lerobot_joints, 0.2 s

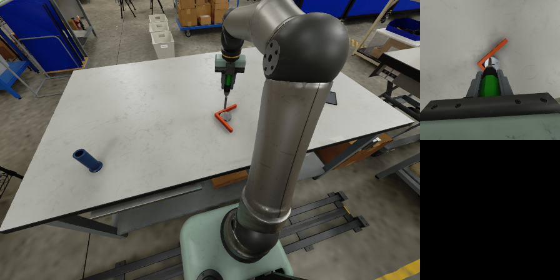R joints 22 18 16 88 -5 73 12, 547 -86 163, 3 0 -100, -30 -95 -1, 27. Torso joints 307. Base. Camera 4 131 551, 58 -15 -80, -25 -97 0
{"j1.pos": 21.7, "j2.pos": 18.3, "j3.pos": 15.5, "j4.pos": 87.9, "j5.pos": -5.1, "j6.pos": 73.1, "j7.pos": 11.8, "grip.pos": 25, "t1.pos": 307.3, "forward.pos": 0.0, "left.pos": 0.0, "turn_left.pos": 0.0}

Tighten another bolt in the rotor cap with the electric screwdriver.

{"j1.pos": 21.7, "j2.pos": 18.0, "j3.pos": 15.5, "j4.pos": 89.5, "j5.pos": -5.0, "j6.pos": 72.5, "j7.pos": 11.9, "grip.pos": 0, "t1.pos": 307.4, "forward.pos": 0.0, "left.pos": 0.0, "turn_left.pos": 0.0}
